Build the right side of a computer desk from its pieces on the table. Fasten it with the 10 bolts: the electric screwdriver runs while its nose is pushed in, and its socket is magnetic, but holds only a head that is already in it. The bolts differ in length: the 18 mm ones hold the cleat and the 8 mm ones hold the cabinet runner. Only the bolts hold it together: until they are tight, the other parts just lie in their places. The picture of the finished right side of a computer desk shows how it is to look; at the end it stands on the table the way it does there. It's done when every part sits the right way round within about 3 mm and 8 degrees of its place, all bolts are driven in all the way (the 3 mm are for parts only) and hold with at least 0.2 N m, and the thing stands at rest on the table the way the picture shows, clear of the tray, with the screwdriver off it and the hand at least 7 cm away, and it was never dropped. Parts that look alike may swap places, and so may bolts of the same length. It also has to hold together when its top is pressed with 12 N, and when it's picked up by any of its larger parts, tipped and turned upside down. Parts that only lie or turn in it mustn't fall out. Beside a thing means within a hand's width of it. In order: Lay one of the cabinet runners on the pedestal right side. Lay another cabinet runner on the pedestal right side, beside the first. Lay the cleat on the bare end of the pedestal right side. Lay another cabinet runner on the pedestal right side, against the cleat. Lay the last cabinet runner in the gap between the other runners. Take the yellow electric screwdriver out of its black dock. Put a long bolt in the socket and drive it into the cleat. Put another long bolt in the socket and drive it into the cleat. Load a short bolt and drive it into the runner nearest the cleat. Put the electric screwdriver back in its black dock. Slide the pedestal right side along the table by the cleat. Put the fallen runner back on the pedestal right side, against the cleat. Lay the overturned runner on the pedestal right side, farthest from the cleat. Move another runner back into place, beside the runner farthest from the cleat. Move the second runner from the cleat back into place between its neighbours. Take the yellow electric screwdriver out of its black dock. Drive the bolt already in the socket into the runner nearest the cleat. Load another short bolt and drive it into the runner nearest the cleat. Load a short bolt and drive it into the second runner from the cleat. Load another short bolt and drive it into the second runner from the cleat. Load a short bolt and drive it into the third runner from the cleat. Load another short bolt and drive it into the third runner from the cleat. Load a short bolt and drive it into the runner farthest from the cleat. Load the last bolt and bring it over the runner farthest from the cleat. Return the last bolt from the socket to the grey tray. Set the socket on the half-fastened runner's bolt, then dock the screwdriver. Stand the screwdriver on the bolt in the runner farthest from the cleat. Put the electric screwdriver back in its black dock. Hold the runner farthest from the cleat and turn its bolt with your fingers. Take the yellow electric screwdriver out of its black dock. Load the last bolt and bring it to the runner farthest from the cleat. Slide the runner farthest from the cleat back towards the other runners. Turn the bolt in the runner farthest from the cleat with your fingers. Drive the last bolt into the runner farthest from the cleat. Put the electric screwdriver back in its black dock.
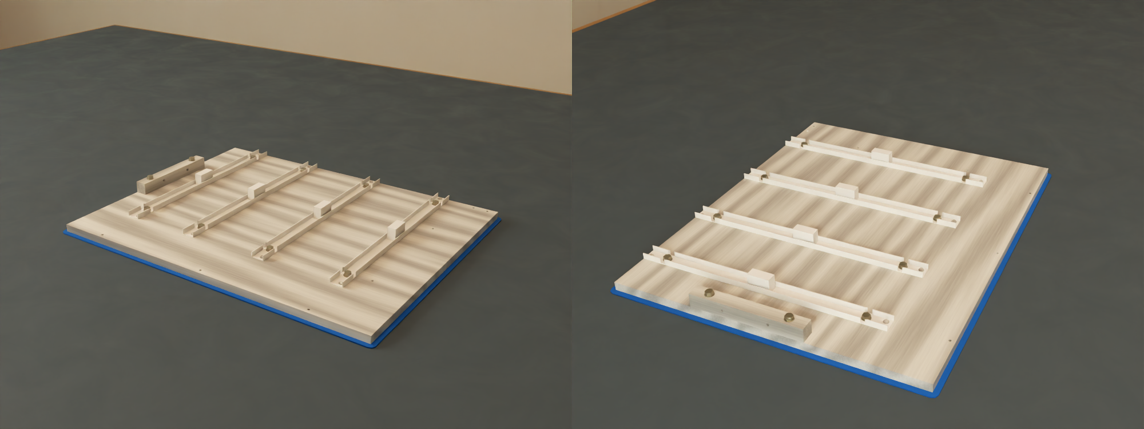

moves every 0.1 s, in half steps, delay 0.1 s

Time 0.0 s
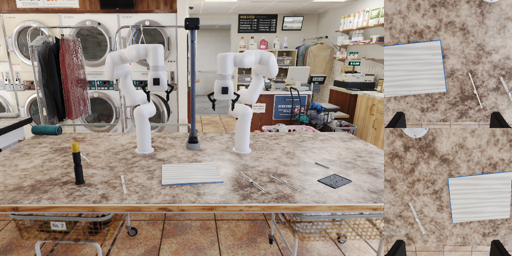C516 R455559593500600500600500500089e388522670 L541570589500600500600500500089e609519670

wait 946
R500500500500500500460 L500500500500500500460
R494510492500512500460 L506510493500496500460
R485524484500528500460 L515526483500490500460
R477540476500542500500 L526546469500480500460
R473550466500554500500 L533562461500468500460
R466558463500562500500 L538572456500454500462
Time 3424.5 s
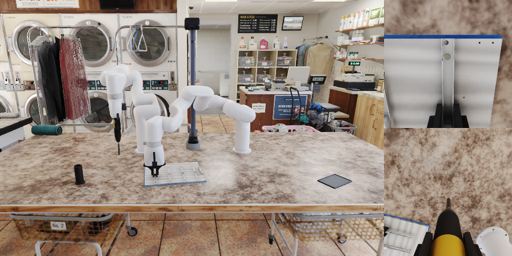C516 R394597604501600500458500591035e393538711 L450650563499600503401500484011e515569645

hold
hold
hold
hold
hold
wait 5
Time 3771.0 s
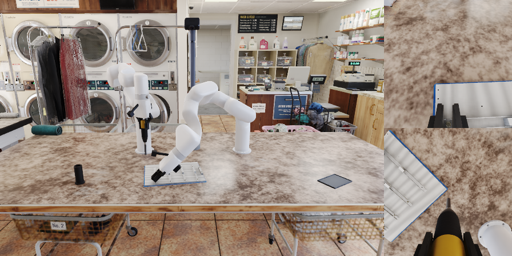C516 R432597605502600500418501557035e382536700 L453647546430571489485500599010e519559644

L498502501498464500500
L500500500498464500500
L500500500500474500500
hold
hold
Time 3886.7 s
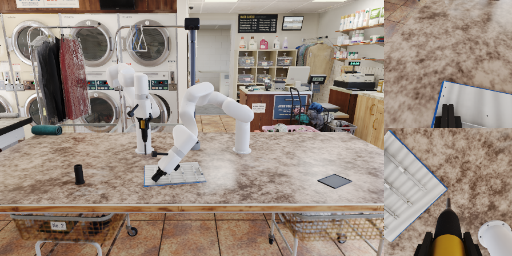C516 R432597605502600500418501557035e382536700 L453648546434571475464500593000e515562654

hold
hold
hold
hold
hold
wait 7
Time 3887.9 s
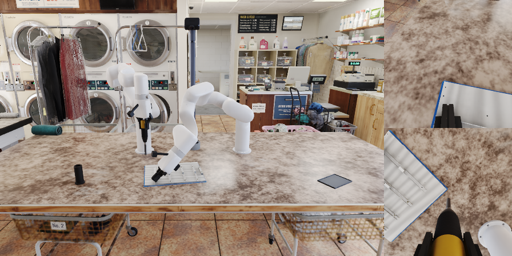C516 R432597605502600500418501557035e382536700 L453648546434571475464500593000e515562654

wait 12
L500502500
hold
hold
L500502500
L500504500
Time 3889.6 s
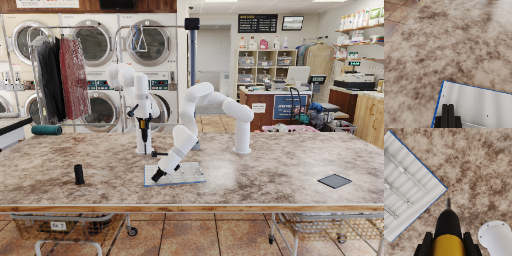C516 R432597605502600500418501557035e382536700 L453648546434571475464500593000e515562654

hold
hold
hold
hold
hold
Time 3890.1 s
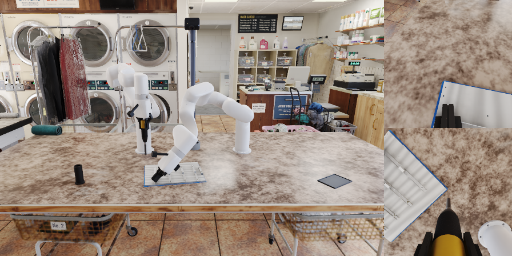C516 R432597605502600500418501557035e382536700 L453648546434571475464500593000e515563653

hold
hold
hold
hold
hold
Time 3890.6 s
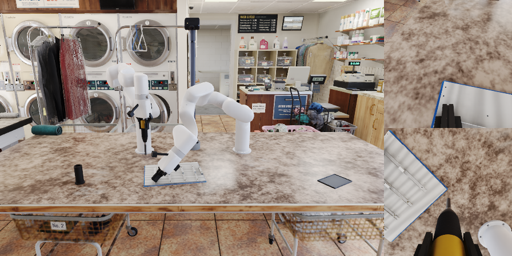C516 R432597605502600500418501557035e382536700 L453648546434571475464500593000e515563653

hold
hold
hold
hold
L500506500
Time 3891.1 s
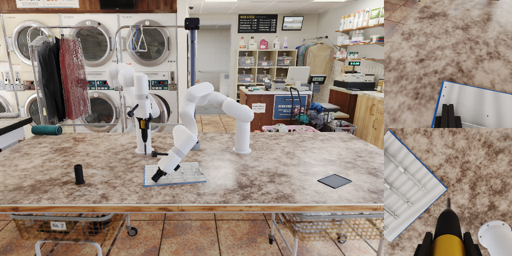C516 R432597605502600500418501557035e382536700 L453648546434571475464500593000e515563653

hold
L501508502
hold
L501510502
hold
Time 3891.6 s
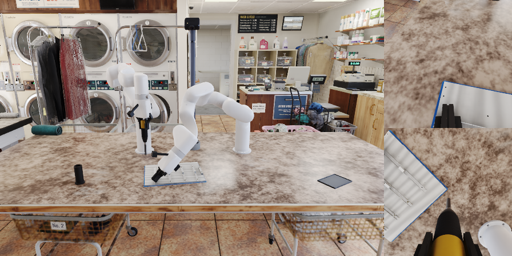C516 R432597605502600500418501557035e382536700 L453649546434570475464500593000e515563654

L501512502
hold
hold
hold
hold
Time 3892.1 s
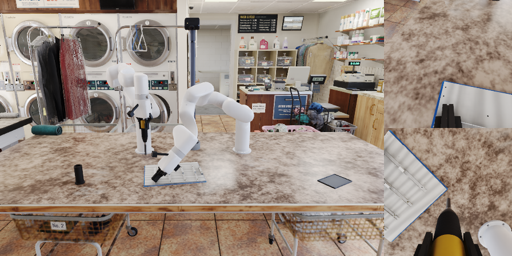C516 R432597605502600500418501557035e382536700 L453649546434570474464500593000e515563654

hold
hold
hold
hold
hold
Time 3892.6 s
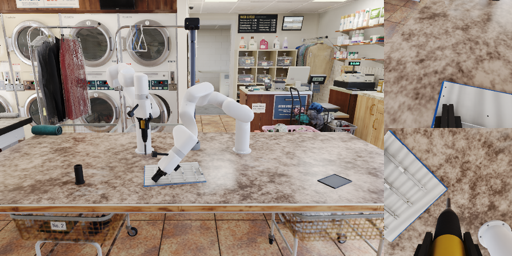C516 R432597605502600500418501557035e382536700 L453649546434570475464500593000e515563654

hold
hold
hold
hold
L501514502
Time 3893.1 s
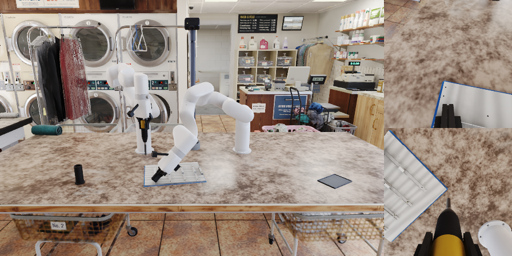C516 R432597605502600500418501557035e382536700 L453649546434570474464500593000e515563654

hold
L501516502
hold
L501518502
hold
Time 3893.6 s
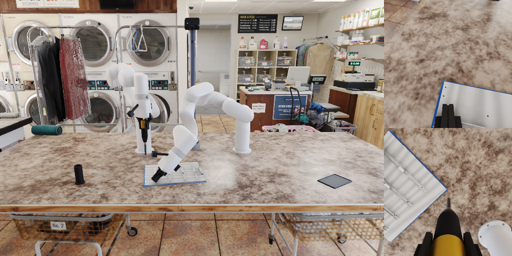C516 R432597605502600500418501557035e382536700 L453649546433570474464500593000e515563654

L501520502
hold
L501522502
hold
hold
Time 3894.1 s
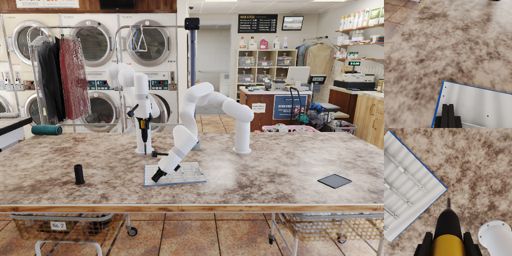C516 R432597605502600500418501557035e382536700 L453649546433570475464500593000e515563654

hold
hold
hold
hold
hold
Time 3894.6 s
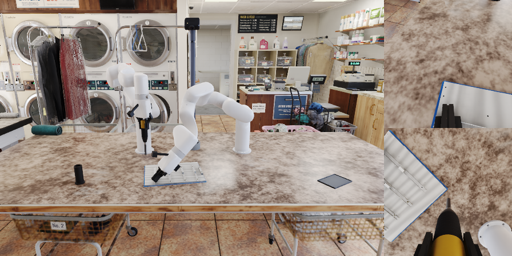C516 R432597605502600500418501557035e382536700 L453649546433570475464500593000e515563654

hold
hold
hold
hold
hold
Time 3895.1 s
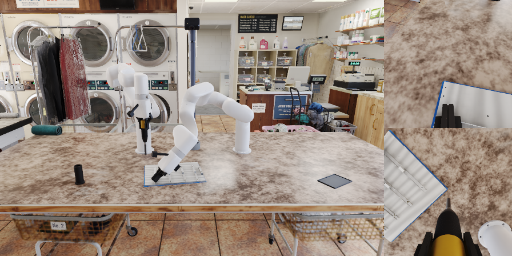C516 R432597605502600500418501557035e382536700 L453649546433570475464500593000e515563654

hold
hold
hold
hold
hold
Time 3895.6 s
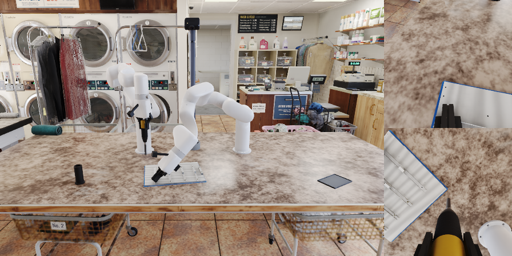C516 R432597605502600500418501557035e382536700 L453649546433570475465500593000e515563654

hold
hold
hold
hold
hold
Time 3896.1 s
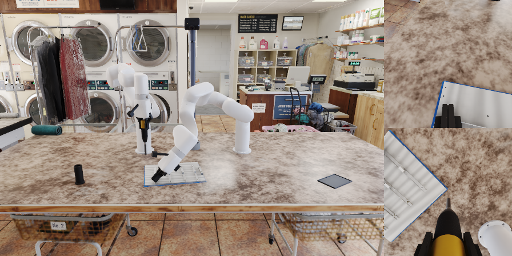C516 R432597605502600500418501557035e382536700 L453649546433570475465500593000e515563654

hold
hold
hold
hold
hold
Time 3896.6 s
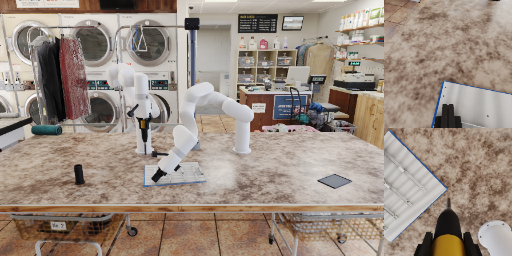C516 R432597605502600500418501557035e382536700 L453649546433570475465500593000e515563654

hold
hold
hold
hold
hold
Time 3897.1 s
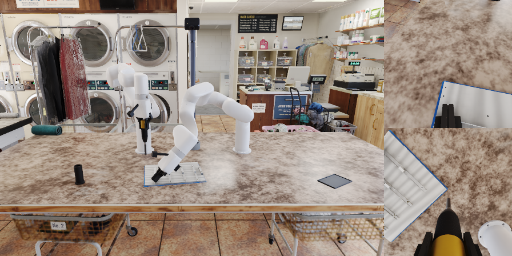C516 R432597605502600500418501557035e382536700 L453649546433570475465500593000e515563654

hold
hold
hold
hold
hold
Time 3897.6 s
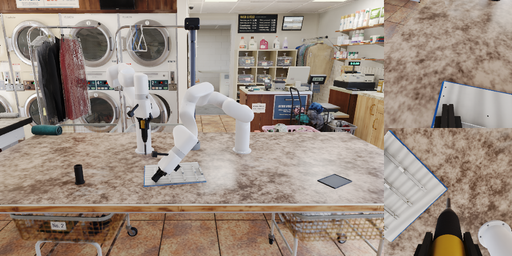C516 R432597605502600500418501557035e382536700 L453649546433570475465500593000e515563654

hold
hold
hold
hold
hold
